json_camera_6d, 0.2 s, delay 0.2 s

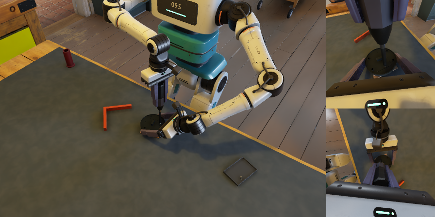R -13 -31 1066, 1 70 71, -79 44 -42, 32. L -47 69 1183, -65 4 76, 61 -57 55, 109. Base. Camera 930, 0 -69 -72
{"right": {"position": [-0.013, -0.031, 1.066], "rotation": [0.607, 0.562, -0.561, -0.794, 0.435, -0.424], "gripper": 0.032}, "left": {"position": [-0.047, 0.069, 1.183], "rotation": [-0.450, -0.822, -0.349, 0.609, -0.569, 0.553], "gripper": 0.109}, "base": [0.000, 0.000, 0.000]}

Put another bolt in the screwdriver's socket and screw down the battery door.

{"right": {"position": [-0.014, -0.027, 1.068], "rotation": [0.607, 0.562, -0.562, -0.794, 0.435, -0.424], "gripper": 0.000}, "left": {"position": [-0.047, 0.069, 1.183], "rotation": [-0.450, -0.822, -0.349, 0.609, -0.569, 0.553], "gripper": 0.099}, "base": [0.000, 0.000, 0.000]}
